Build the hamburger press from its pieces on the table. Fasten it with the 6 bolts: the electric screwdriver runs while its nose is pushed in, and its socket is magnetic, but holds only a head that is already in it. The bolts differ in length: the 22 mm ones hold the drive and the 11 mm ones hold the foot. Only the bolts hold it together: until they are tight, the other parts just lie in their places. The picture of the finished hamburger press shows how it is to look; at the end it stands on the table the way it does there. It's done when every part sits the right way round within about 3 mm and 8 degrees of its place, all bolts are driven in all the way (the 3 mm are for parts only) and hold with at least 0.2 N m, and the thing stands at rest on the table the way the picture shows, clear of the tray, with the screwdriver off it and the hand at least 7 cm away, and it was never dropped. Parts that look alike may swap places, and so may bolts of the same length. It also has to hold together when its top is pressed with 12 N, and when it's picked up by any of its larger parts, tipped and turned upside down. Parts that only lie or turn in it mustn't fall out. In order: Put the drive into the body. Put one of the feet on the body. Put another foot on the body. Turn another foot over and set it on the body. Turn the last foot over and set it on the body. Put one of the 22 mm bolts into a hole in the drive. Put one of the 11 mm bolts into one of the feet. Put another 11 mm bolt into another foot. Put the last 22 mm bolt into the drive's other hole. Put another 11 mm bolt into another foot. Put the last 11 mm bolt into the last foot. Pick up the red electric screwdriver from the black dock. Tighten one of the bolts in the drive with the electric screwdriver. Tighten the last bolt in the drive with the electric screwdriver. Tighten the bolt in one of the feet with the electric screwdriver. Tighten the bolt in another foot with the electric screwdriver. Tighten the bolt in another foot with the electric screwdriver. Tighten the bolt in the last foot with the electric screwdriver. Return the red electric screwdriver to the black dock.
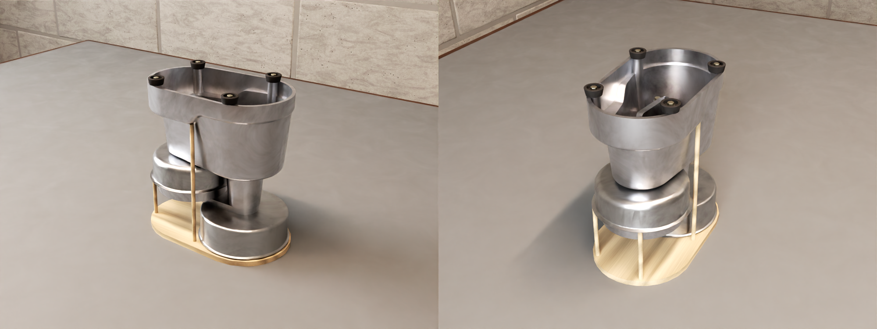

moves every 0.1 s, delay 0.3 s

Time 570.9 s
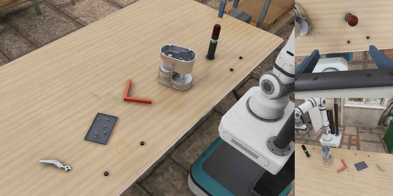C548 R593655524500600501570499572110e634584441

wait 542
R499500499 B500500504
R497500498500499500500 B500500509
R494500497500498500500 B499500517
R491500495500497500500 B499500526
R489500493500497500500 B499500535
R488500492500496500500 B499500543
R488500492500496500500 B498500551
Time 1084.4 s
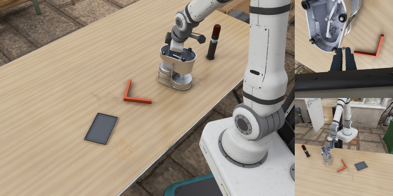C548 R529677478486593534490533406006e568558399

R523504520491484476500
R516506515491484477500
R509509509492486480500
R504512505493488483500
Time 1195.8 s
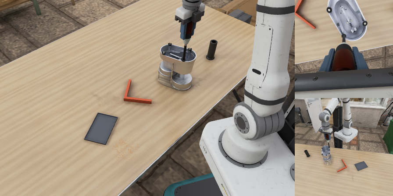C548 R542655476500600501579499562037e572557397

hold
hold
hold
hold
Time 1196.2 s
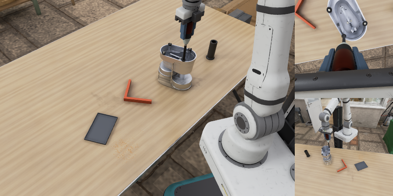C548 R542655476500600501579499562037e572557397

hold
hold
hold
hold
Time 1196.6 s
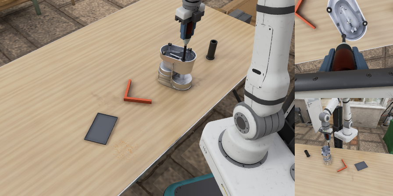C548 R542655476500600501579499562037e572557397

hold
hold
hold
hold
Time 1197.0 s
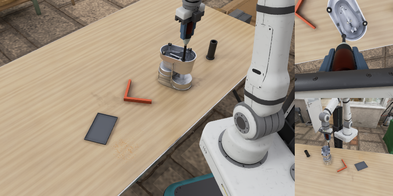C548 R542655476500600501579499562037e572557397

hold
hold
hold
hold
hold
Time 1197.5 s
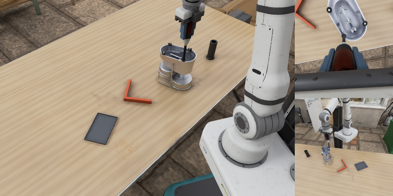C548 R542655476500600501579499562037e572557397

hold
hold
hold
hold
